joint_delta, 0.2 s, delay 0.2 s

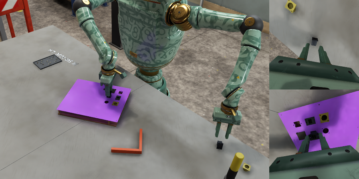R joints 102 -13 -123 77 -95 68 -54, 421 95 66, -1 0 -100, 86 52 -1, 32. L joints 53 109 -92 99 100 -34 35, 246 654 61, 20 14 -97, 56 -83 0, 33. Torso joints 301. Base. Camera 1137 946 972, -57 -53 -63, -71 71 4

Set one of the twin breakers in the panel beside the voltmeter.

R499502496508496497509468 B500500500
